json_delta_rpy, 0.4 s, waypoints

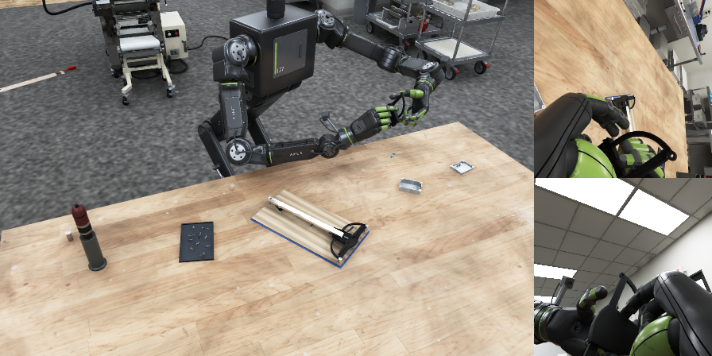R 499 66 231, 31 95 0, 48 -16 86, 25, tips 15 19 124, 15 73 126, 7 45 63, -10 43 56, -22 42 51. L 522 72 260, -34 -94 0, -81 29 50, 65, tips 15 -7 125, 24 -87 126, 6 -86 125, -10 -41 62, -22 -40 57. Base. Camera 1116 -1031 907, -58 53 -62, 67 74 1

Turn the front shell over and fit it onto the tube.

{"right": {"position": {"x": 0.3, "y": -0.7, "z": 0.1}, "grip": 0.10, "thumb": {"thumb_x": 1.2, "thumb_y": 8.1, "thumb_z": -1.0}, "index": {"index_x": 1.0, "index_y": -8.7, "index_z": -1.3}, "middle": {"middle_x": 0.0, "middle_y": -0.3, "middle_z": 0.6}, "ring": {"ring_x": -0.3, "ring_y": -0.6, "ring_z": 0.4}, "little": {"little_x": 0.7, "little_y": -0.9, "little_z": 1.0}}, "left": {"position": {"x": 10.6, "y": 28.2, "z": 0.0}, "thumb": {"thumb_x": 0.1, "thumb_y": -0.1, "thumb_z": 0.0}, "index": {"index_x": 0.0, "index_y": -0.8, "index_z": -0.1}, "middle": {"middle_x": 0.0, "middle_y": -0.1, "middle_z": 0.0}, "ring": {"ring_x": 0.0, "ring_y": 0.0, "ring_z": 2.0}, "little": {"little_x": 1.0, "little_y": 0.0, "little_z": 1.8}}, "base": {"forward": 0.0, "left": 0.0, "turn_left": 0.1}}
